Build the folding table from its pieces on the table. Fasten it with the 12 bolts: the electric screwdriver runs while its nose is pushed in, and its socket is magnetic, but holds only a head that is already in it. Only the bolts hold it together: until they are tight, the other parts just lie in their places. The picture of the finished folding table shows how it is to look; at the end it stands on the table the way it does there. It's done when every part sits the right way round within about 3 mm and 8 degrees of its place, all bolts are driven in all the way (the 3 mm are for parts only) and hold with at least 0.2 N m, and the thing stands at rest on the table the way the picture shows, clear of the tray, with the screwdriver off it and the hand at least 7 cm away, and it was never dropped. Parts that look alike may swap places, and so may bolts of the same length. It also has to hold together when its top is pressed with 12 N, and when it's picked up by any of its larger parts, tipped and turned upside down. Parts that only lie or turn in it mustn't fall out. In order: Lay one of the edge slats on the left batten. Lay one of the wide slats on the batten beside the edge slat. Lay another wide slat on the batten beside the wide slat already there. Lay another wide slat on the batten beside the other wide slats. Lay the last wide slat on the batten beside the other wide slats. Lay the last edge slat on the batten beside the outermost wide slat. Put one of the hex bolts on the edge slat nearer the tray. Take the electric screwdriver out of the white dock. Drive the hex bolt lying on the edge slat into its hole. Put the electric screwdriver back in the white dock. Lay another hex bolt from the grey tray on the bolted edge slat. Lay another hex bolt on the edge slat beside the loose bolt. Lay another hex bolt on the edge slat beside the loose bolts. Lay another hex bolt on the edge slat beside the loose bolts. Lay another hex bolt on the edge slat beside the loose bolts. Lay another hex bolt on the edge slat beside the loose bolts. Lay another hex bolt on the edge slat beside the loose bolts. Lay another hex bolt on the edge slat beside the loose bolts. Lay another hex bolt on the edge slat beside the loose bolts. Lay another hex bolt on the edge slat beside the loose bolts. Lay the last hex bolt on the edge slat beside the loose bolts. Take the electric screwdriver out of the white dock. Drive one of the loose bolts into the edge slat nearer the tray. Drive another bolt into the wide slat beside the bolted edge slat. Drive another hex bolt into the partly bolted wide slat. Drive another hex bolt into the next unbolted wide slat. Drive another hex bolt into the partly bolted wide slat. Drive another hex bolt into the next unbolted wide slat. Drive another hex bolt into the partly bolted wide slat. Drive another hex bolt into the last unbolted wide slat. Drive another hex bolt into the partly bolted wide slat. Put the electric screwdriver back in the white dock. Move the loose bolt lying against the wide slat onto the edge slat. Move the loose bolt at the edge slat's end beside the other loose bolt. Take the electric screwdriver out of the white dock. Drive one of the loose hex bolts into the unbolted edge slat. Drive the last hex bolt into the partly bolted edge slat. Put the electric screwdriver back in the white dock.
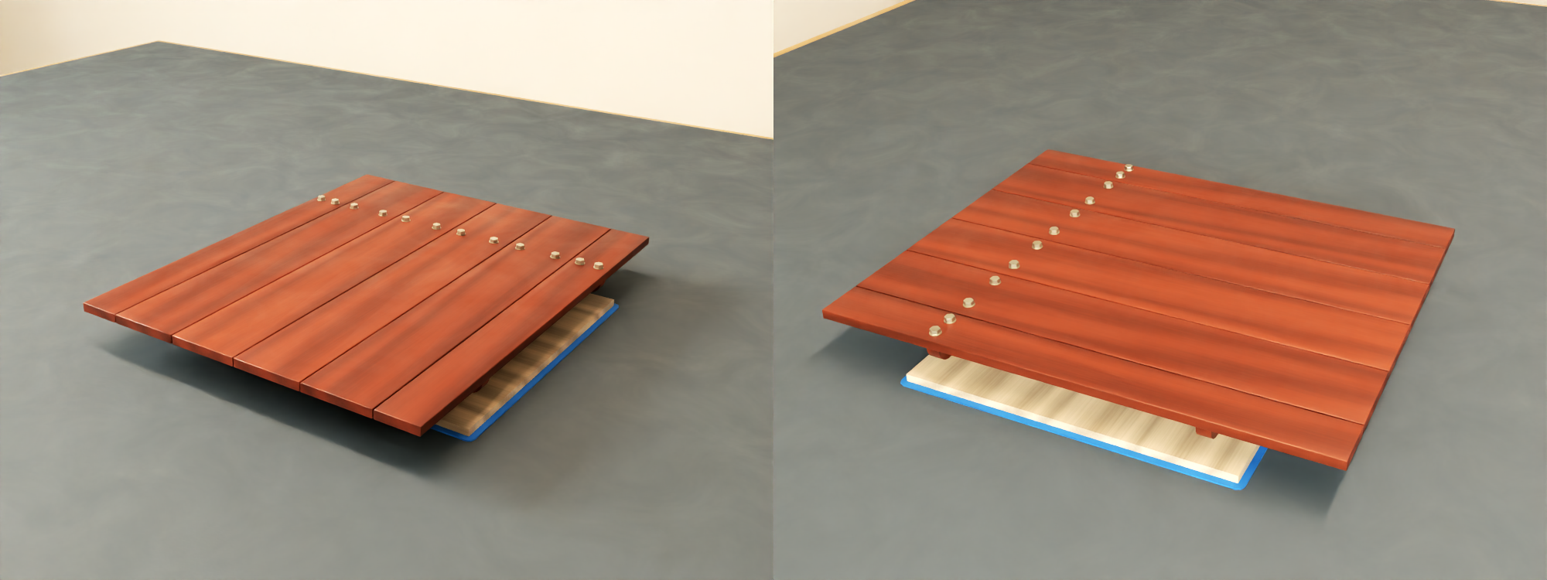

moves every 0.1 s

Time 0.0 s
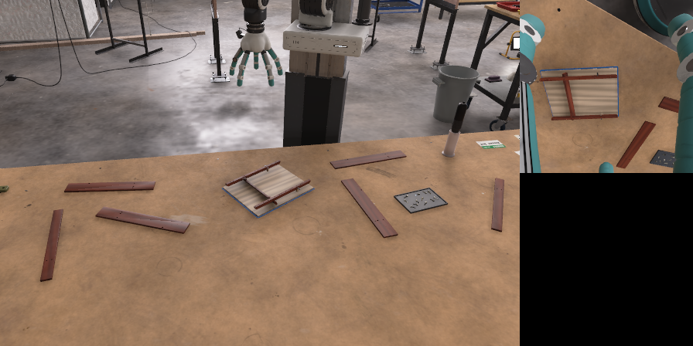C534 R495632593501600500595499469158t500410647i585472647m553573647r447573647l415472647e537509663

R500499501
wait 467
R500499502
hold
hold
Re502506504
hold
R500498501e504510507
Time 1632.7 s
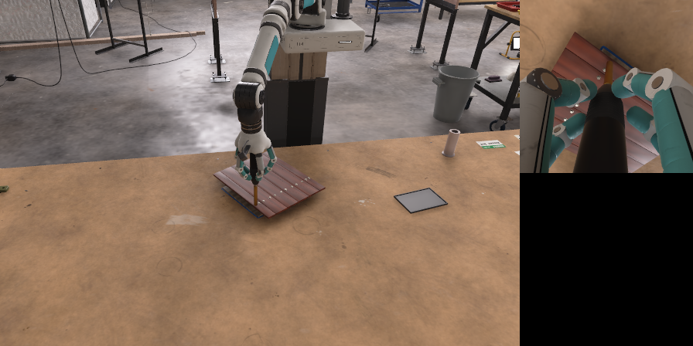C534 R495677507506600502464501593040t500472646i526488646m519520645r487525645l472494646e519573595

R501497504i504502501m499505501r495500501l499496501
R500492502t500501501i500502501m498501501r497499501l501498501
R500494499501500501500t500503501i497502501m497498501r500496501l504499501
R500497498502500501500t500504500l504500500
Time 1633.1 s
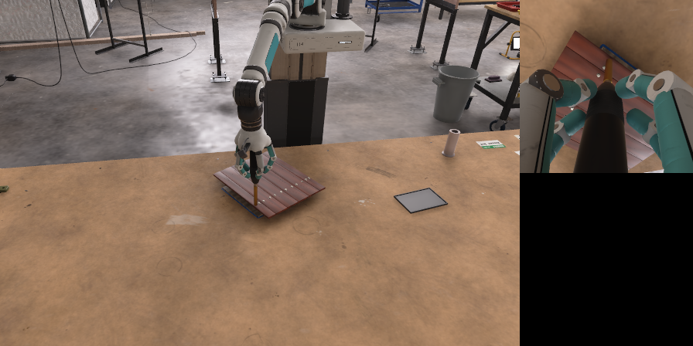C534 R495675507505600503464499593039t500473647i526491647m517522647r483523647l474491647e520572595

R500500499t500501500i499501500m499499500r500499500l501500500
R500501501t500507497i490504496m494492496r506492496l510503496
R500503502t500513494i483506491m489486491r510486491l517506491
R501504502t500513494i482506491m489485491r511486491l518506491
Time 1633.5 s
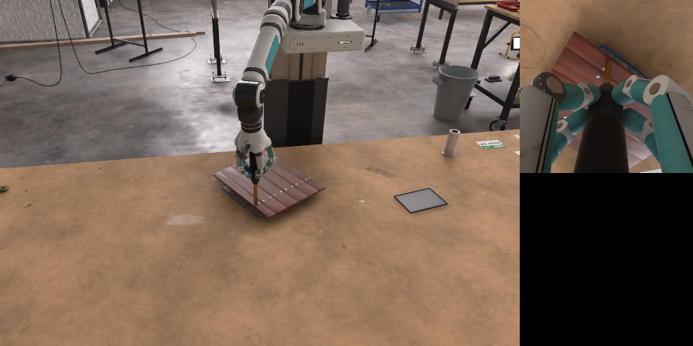C534 R494676506505600504464498593028t500477645i521493645m513517645r486518644l478493645e520574595

Rt500508496i488504494m493491495r507491495l513504494
Rt500507497i489503495m494492496l511504495
Rt500511494i484505491m490487492r510487492l517505491
Rt500519489i474508483m484479483r516478483l527508482
Rt500521488i471509480m482476481r518476481l530509480
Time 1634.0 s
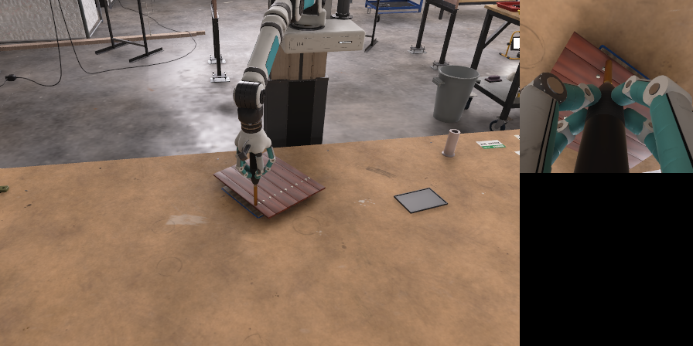C534 R495676506505600504464498593027t500478645i520494645m513517644r487517644l479493645e520575594

Rt500521488
R500500502l529510480
R500495502
R500490502
R500483501
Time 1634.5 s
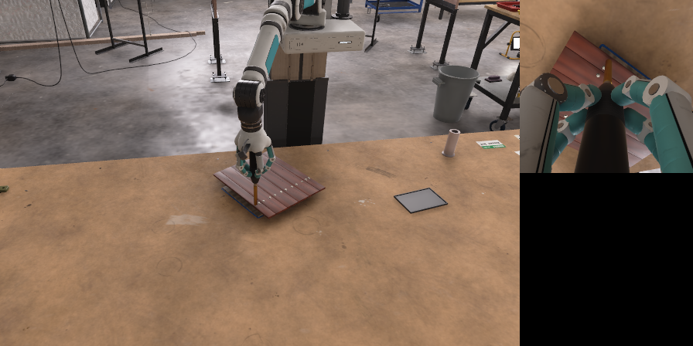C534 R494674506505600504464498593027t500478645i520494645m513517645r487518644l479493645e520573595

R500478501m482477481l529509480
R500477502
R500480502
R500488501
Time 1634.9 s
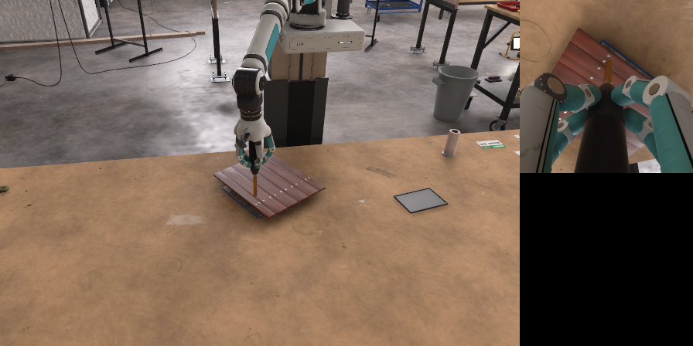C534 R494666507505600504464498593027t500478645i520494645m513517644r487518644l479493645e520568596

hold
R501498501i472508481
hold
hold
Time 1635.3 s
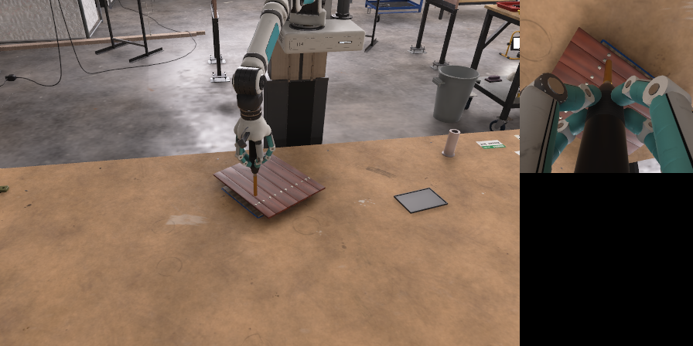C534 R494666506505600504464498593027t500478645i520494645m513517644r487518644l479493645e520568596

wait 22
Ri472507481
hold
hold
hold
hold
hold
hold
Rt500521487
hold
hold
hold
hold
hold
hold
Rr517476481
hold
hold
Rm481478481
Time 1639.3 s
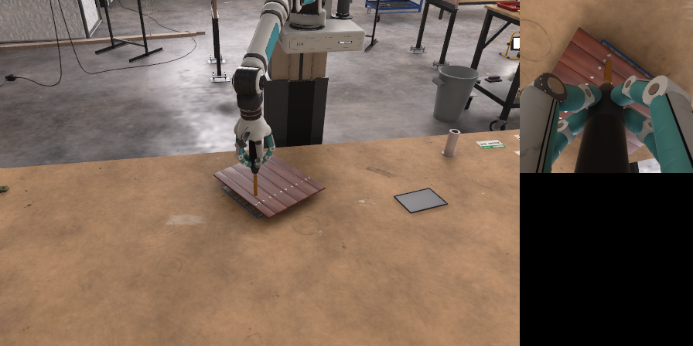C534 R494666506505600504464498593027t500478645i520493645m513517644r487517644l479493645e520568596

hold
hold
hold
Rr518477481
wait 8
Ri472507482
hold
hold
Rm482477480r518477480
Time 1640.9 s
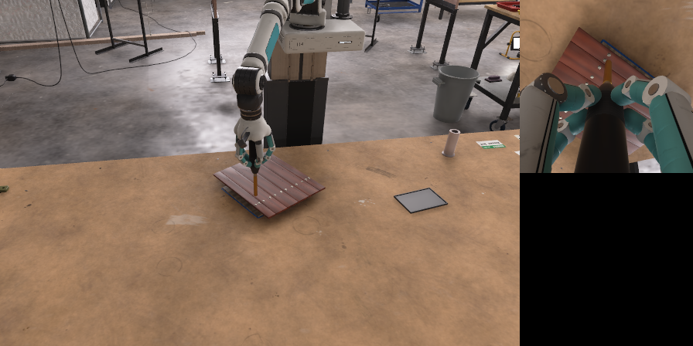C534 R494666506505600504464498593027t500478645i520493645m513517644r487517644l479493645e520568596

hold
hold
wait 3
R500497502
R500489501
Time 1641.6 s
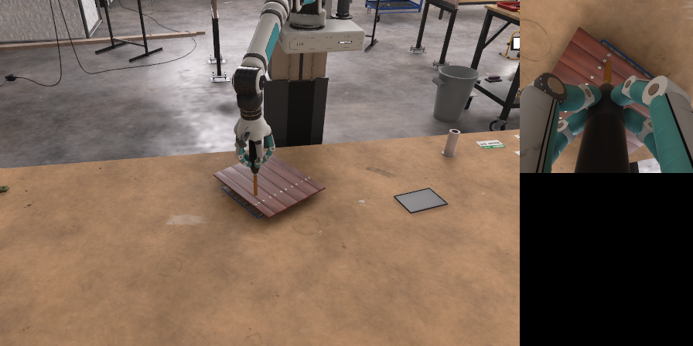C534 R494666507505600504464498593027t500478645i520493645m513517644r487517644l479493645e520567596

R501479501
R503467502
R508460506500498500500
R522466513500494500500
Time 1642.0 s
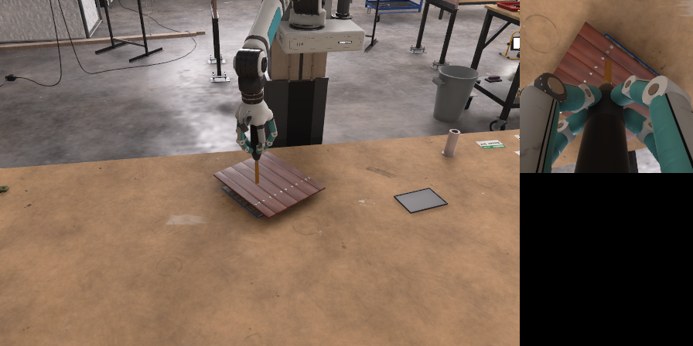C534 R496653508505600504462499592027t500478645i520493645m513517644r487517644l479493645e521559598

R537478519499490500500
R545489523499488500500
R547494523500487500500r518477481
R547497522500487500500
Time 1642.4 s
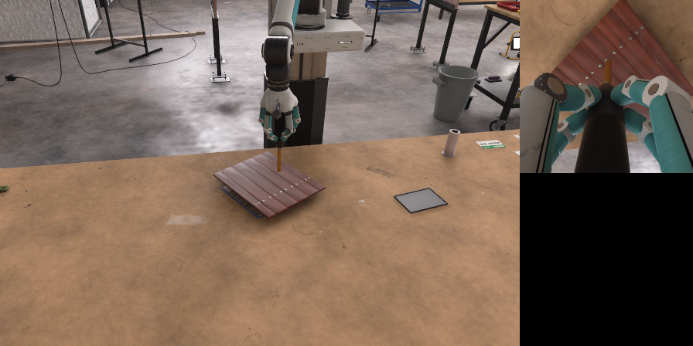C534 R515649517504600503446499584027t500478645i520493645m513517644r487517644l479493645e530541604

R546497522500487500500l529508480
R546497523500487500500
R546498523500487500500
R547498523500487500500
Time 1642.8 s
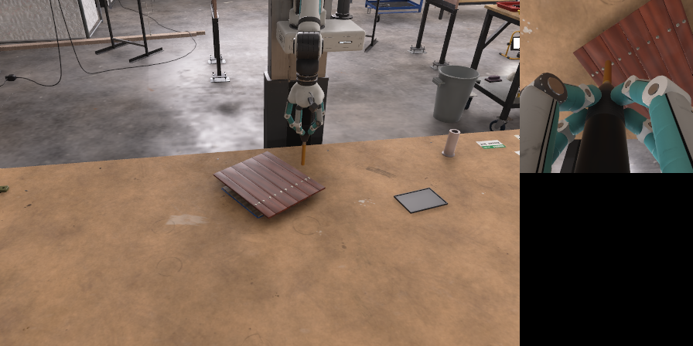C534 R535649526503600503431499572027t500478645i520493645m513517644r487517644l479493645e539531609

R548498523500487500500
R548498523500487499500
R547498524500488499500
R547498524500488500500
